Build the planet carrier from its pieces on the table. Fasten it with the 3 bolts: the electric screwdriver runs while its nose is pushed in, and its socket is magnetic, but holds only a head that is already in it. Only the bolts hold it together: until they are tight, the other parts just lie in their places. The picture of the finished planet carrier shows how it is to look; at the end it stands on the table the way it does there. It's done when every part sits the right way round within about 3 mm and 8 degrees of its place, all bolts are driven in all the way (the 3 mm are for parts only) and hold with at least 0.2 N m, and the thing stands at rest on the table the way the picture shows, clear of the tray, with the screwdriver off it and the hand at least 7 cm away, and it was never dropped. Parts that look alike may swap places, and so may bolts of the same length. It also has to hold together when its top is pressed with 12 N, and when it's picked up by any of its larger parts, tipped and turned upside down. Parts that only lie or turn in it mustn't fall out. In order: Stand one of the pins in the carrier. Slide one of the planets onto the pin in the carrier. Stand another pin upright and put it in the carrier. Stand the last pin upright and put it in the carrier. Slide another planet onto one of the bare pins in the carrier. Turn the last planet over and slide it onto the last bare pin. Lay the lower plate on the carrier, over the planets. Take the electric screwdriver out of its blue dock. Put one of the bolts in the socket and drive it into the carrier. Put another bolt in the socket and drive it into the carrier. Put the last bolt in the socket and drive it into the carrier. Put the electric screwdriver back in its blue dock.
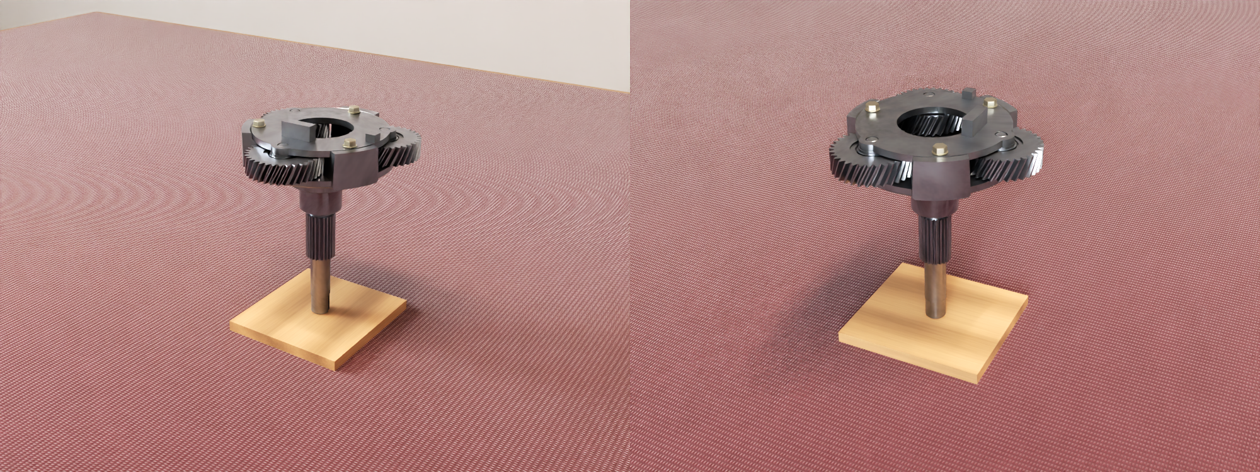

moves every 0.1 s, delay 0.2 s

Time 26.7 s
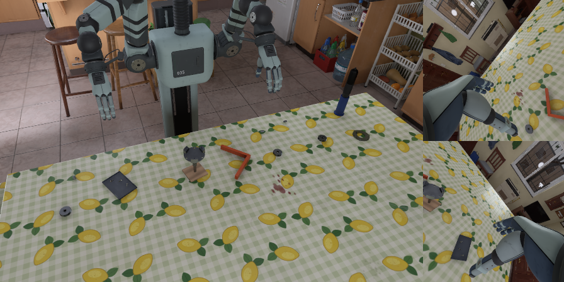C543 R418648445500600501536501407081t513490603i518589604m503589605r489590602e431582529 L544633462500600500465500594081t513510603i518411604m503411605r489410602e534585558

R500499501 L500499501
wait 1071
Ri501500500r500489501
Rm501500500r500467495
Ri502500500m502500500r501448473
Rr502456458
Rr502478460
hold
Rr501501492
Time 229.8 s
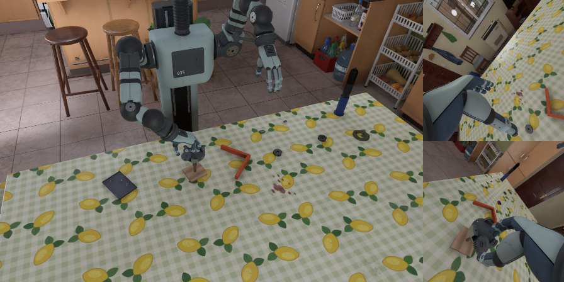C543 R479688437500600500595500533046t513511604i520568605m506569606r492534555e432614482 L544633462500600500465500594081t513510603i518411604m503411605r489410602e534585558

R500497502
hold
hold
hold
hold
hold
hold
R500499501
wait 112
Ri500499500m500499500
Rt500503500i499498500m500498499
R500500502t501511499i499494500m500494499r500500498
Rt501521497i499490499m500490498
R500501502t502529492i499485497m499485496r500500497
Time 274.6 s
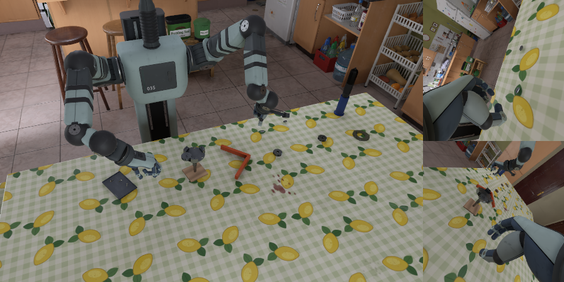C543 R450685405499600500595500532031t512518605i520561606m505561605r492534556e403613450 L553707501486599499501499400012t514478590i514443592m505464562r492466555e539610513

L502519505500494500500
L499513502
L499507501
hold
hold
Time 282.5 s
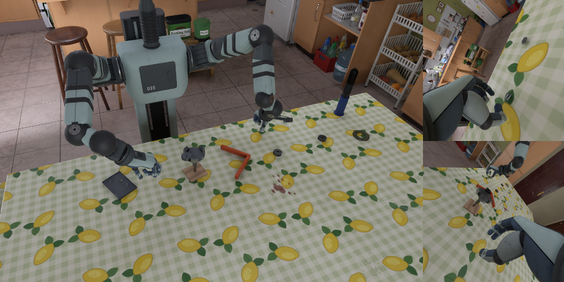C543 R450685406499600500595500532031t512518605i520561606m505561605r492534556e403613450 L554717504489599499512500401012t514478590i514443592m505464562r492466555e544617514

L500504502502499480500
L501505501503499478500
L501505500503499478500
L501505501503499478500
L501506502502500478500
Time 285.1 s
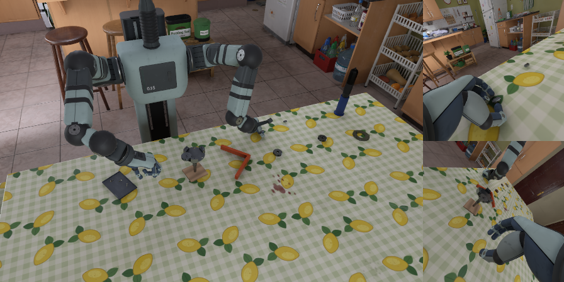C543 R450685405499600500595500532031t512518605i520561606m505561605r492534556e403613450 L558723505556582508515500401012t514478590i514443592m505464562r492466555e533627495

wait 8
Lr500500501
hold
hold
Li500500501
Lt500497500i500503500
Lt500499500i500502500r500500499
L500499500t500496499i500504498m500500498r500500497
Lm500500497
L500500501t500497499i500503499
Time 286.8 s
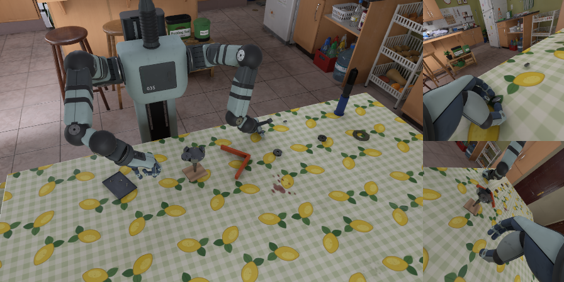C543 R450685405499600500595500532031t512518605i520561606m505561605r492534556e403613450 L558724505556583508515500401009t514476590i515445591m505464562r492466555e533627495

Li500502500m500500497r500500498
L500500501t500498500m500500497r500500498
Li500502500r500500498
Lm500500497r500500498
Lt500498500i500502500r500500498
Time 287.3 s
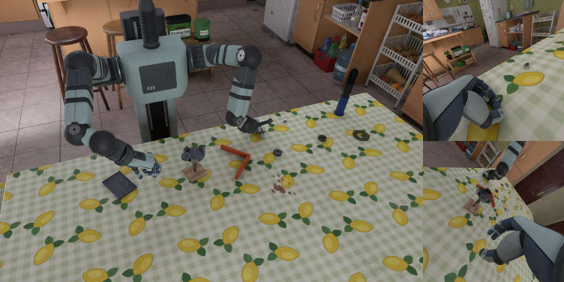C543 R450685405499600500595500532031t512518605i520561606m505561605r492534556e403613451 L558724504556582508515500401004t514472589i515449590m505463557r492466552e533627495

L500500501t500498500i500502500r500499498
Lt500497500i500502500m500499499
L500500501r500499499
Lr500499499
Lt500498499i500503499
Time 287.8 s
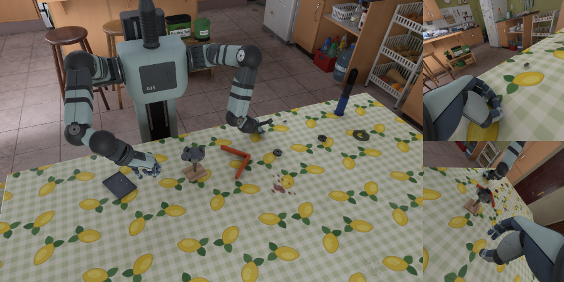C543 R450685405499600500595500532031t512518605i520561606m505561605r492534556e403613451 L558724504556582508515500401000t515470589i515451591m505463555r492465549e533627495

hold
Lt500498499
Lt500497499
hold
hold
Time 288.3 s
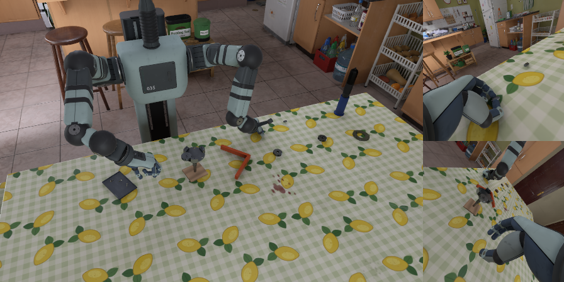C543 R450685405499600500595500532031t512518605i520561606m505561605r492534556e403613450 L558724504556582508515500401000t515469589i515452590m505463555r492464548e533627495

L500501501
L500500501
hold
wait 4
Le489498493
hold
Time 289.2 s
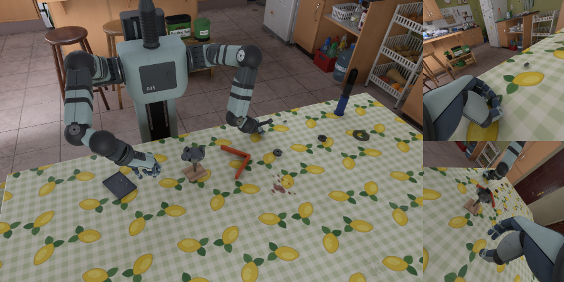C543 R450685405499600500595500532031t512518605i520561606m505561605r492534556e403613450 L558724504556582508515500401000t515469589i515451590m505463555r492464548e533627495

hold
L500499501
L500498501
L500497501
L499495501500500503500
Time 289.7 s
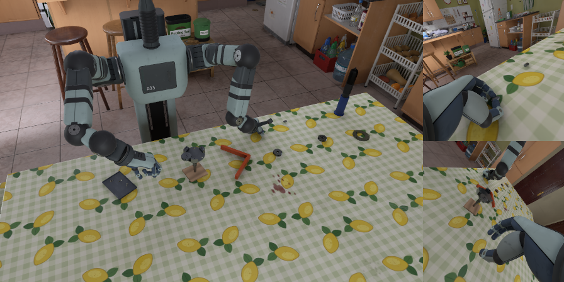C543 R450685405499600500595500532031t512518605i520561606m505561605r492534556e403613450 L558724504556582508515500401000t514469589i515451591m505463555r492464548e531626493

L499494501500500506500
L500495501499500510500
L500496501498500514500
L500497501497500517500
L501497501497500518500
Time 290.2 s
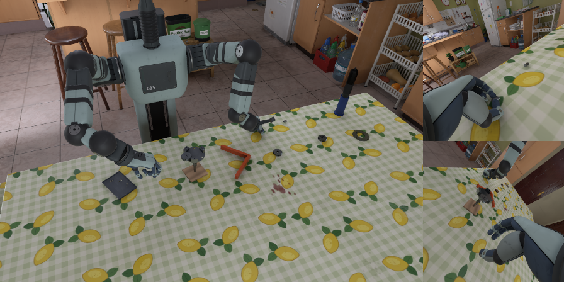C543 R450685405499600500595500532031t512518605i520561606m505561605r492534556e403613450 L558722504546588507515500401000t514469589i515451591m505463555r492464548e534621499

L501497501497500518500
L501497501498500518500t501498500
L501497500498500518500
L501498501497500518500i501503499
L501498501497500518500t500497499
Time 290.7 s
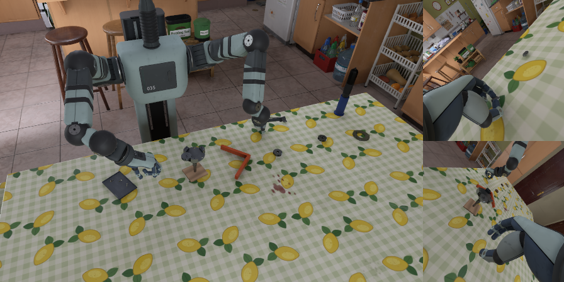C543 R450685406499600500595500532031t512518605i520561606m505561605r492534556e403613450 L558721504515599502514500401000t515469590i515451591m505463555r492464548e541618508

L501498501497500518500
L500498500497500518500i500503499
L500499500498500518500
L501499501498500518500t501497499
L501500501497500517500
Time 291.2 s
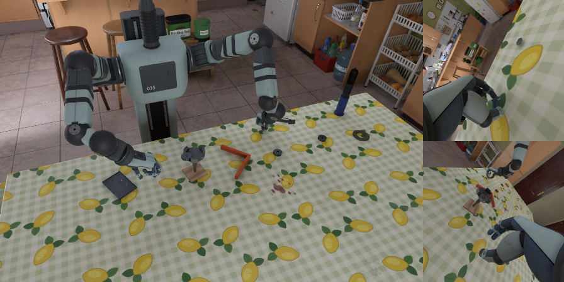C543 R450685406499600500595500532031t512518605i520561606m505561605r492534556e403613450 L557720504481598497514500401000t514469590i516452591m505463555r492464548e545620512

L501500501497500517500
L500501502498500518500
L500501501498500518500
L500501501498500518500
L500501501497500518500
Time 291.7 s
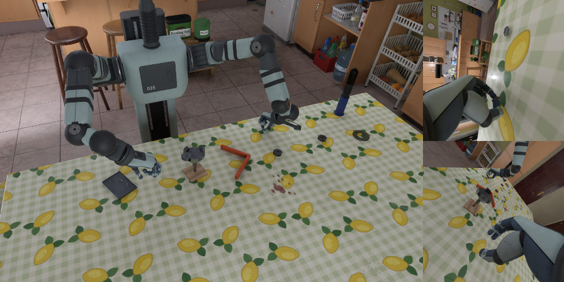C543 R450684406499600500595500532031t512518605i520561606m505561605r492534556e403613450 L557720504450586493514500401000t515469590i515452591m505463555r492464548e546627508

L499501501497500518500
L499500501497500517500
L499500501498500515500
L499500501499500511500
L499500501499500507500
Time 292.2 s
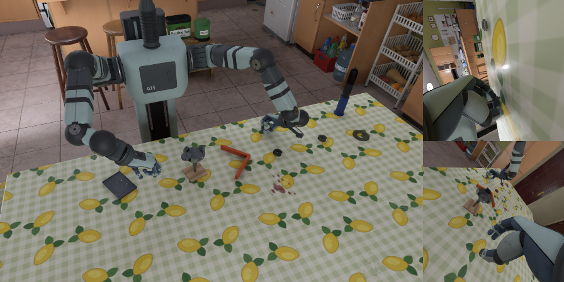C543 R450685406499600500595500532031t512518605i520561606m505561605r492534556e403613451 L556720504425565489514500401000t515469590i515452591m505463555r492464548e546637503

L499500501499500504500
hold
hold
hold
hold
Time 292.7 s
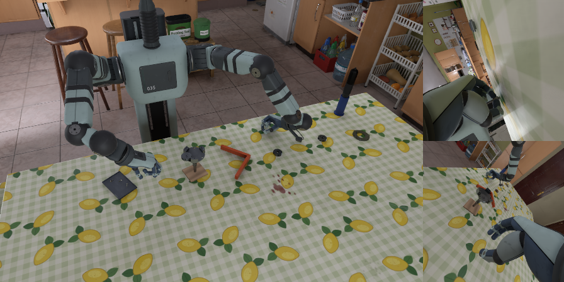C543 R450685406499600500595500532031t512518605i520561606m505561605r492534556e403613451 L556720505419557488514500401000t515469590i515452591m505463555r492464548e547640502

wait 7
L499501501502500500500
L499502500
L500501500502500499500
L500500500
L499501501
hold
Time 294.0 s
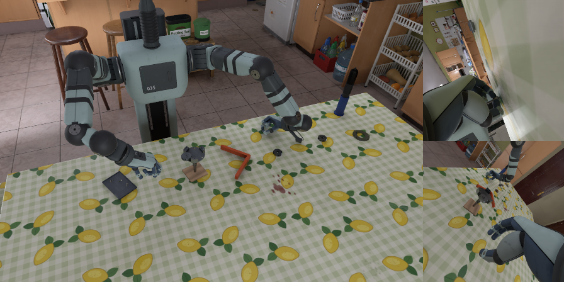C543 R450685405499600500595500532031t512518605i520561606m505561605r492534556e403613450 L557721504419558490514503401000t515469590i515452591m505463555r492464548e546642501

L499500501
L499499501
hold
hold
hold
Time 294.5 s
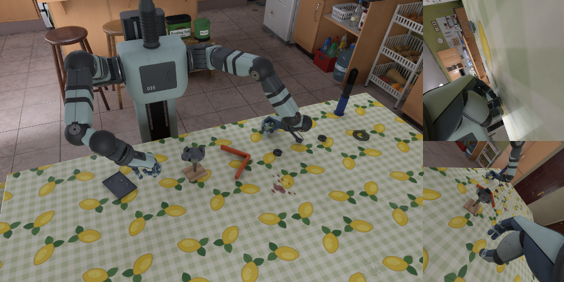C543 R450685406499600500595500532031t512518605i520561606m505561605r492534556e403613451 L557722505419558490514503401000t515469590i515452591m505463555r492464548e546642501

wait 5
Lt500498499i500502499
Lt500499500i500501500
Lt500501500i500499500
hold
Lt500501500i500499500
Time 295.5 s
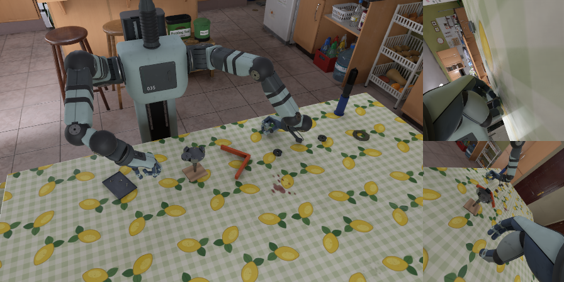C543 R450685406499600500595500532031t512518605i520561606m505561605r492534556e403613451 L557722505419558490514503401000t515469590i515451591m505463555r492464548e546642501

Lt500501500i500499500
Lt500502500i500499500
Lt500503500i499497500
Lt500503500m500501503r500501503
Lm500500505r500501504
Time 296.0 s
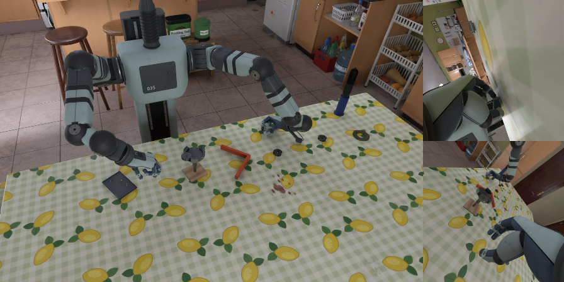C543 R450685406499600500595500532031t512518605i520561606m505561605r492534556e403613451 L557722505419558490514503401004t514472590i515449591m505463555r492464548e546642501

Lt500502500i500499500m500501506r500501505
Lr500501504
Lt500502500i500499500m500500503r500501503
Lt500502500i500498500
hold
hold
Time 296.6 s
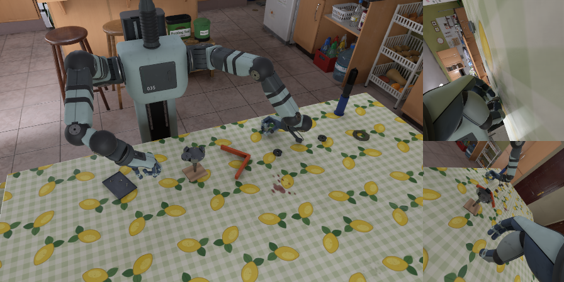C543 R450685406499600500595500532031t512518605i520561606m505561605r492534556e403613451 L557722505419558490514503401009t514475590i515446592m505463562r492466555e546642501

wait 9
L499497501
L499494500
L499489500
L499485500
L499481500
L499480501
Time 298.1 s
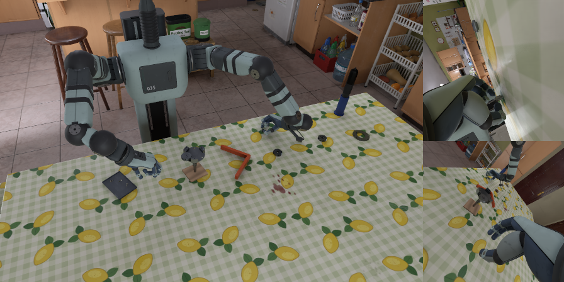C543 R451685406499600500595500532031t512518605i520561606m505561605r492534556e403613451 L557719504419558490514503401009t514476590i515445592m505463562r492466555e545639501

L499482502
L498487501
L499493501
hold
L499499501
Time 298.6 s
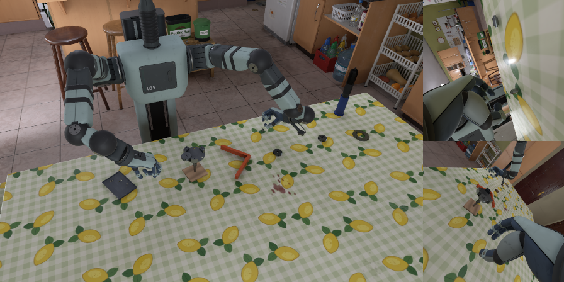C543 R450685406499600500595500532031t512518605i520561606m505561605r492534556e403613451 L557710504419558490514503401010t514476590i515445592m505463562r492466555e543634501

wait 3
Lt500502502i499498503m500500502
Lt500508509i499489510m499499513
Lt501520514i502477514m499487531
Lt501529511i503471509m499460539
Lt500526505i505481503m500450529
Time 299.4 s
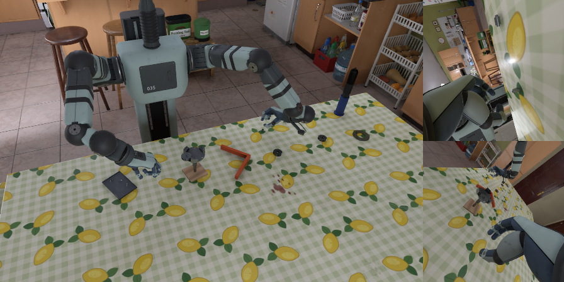C543 R450685406499600500595500532031t512518605i520561606m505561605r492534556e403613450 L557710505419558490514503401024t515484599i514433602m504462577r492466555e543634501

Lt498516499i504492499m501464511
Li503496499m501480501
hold
Lt499501500
Lt500501500m500498500
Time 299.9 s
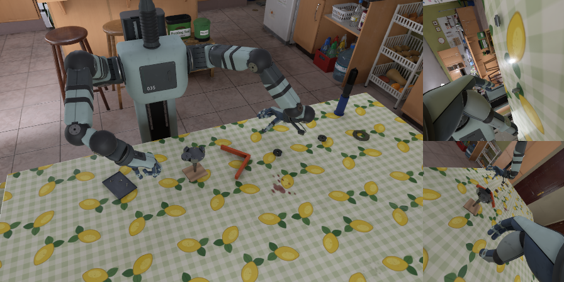C543 R450685406499600500595500532031t512518605i520561606m505561605r492534556e403613451 L557710505419558490514503401081t513510603i520412605m505412605r492466555e543634501

Lt500501500
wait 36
Lt500498500i500501500m500501500
L499499501499501498500t500492502i500504501m500504500r500500499
L499498501499502496500t500481504i500510503m500511501r500500498
L498496500499504493500t499498501i500503501m500504500r500500501
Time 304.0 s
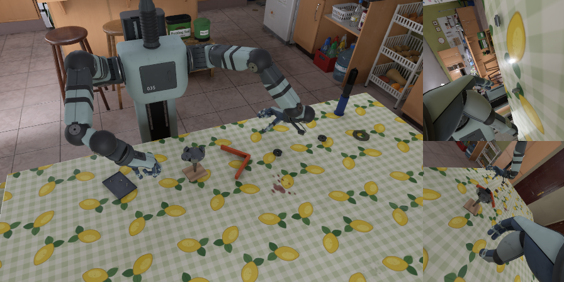C543 R450685406499600500595500532031t512518605i520561606m505561605r492534556e403613451 L557710505420559490514502401081t513508604i520413605m505412605r492466555e543633501

L497496500499505490500t500499500i500503500
L497496500498506488500t500503498i500500499m500501499
L497496500498506488500i500502499m500504500
L497496500498506488500t500498499i500504498m500505500
L498496500498506488500t500496500m500505500
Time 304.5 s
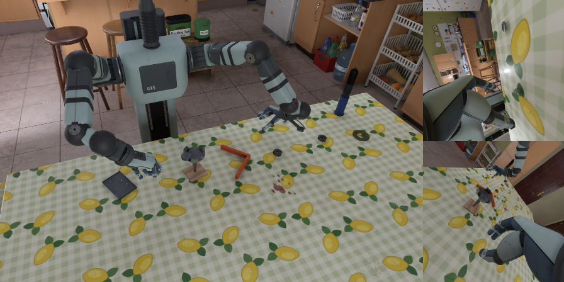C543 R450685406499600500595500532031t512518605i520561606m505561605r492534556e403613451 L556709504431572495505498400070t513502605i519421607m505418605r492466556e540624502

L498496500498506488500t500494500m500505500
L498496500499506488500t500492500i501503499m500507500
L498496501499507488500t500495500i501505500
L498496501498507488500t500494500i500508500m500506500
L497496501498506488500t500495500i500505500m500505500
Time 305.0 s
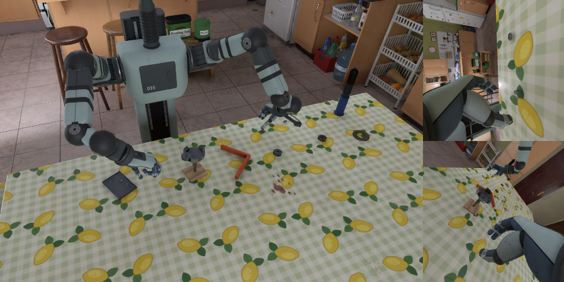C543 R450685406499600500595500532031t512518605i520561606m505561605r492534556e403613450 L556708504448586500492496400054t513494604i520427605m505427605r492466556e536614506

L497496501498506488500t500493500i500506500m500507500
L497496501498507487500t500491500i500505500m500509500
L497496501498508486500t500490500i500507500m500510500
L497496501498508484500t500491500m500505500
L496497501497509482500t500497500i500505500m500505500
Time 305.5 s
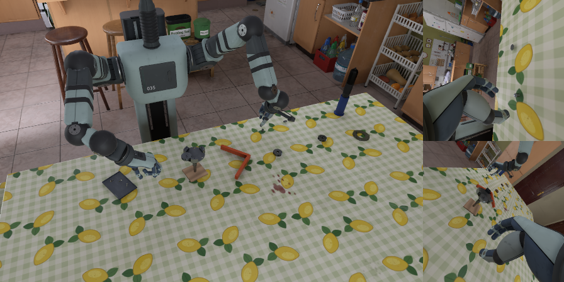C543 R450685406499600500595500532031t512518605i520561606m505561605r492534556e403613450 L556707504470595502478495403034t513484605i520437605m505438605r492466556e532606510

L496499502497509482500m500501500
L496504502498508485500t500493498i499504499m500505498r500500499
L497511501499505491500t501480494i499510497m500510496r500500497
L498514500499503495500t503471488i498514495m500515494
L499512500t502477491i499512497m500511496
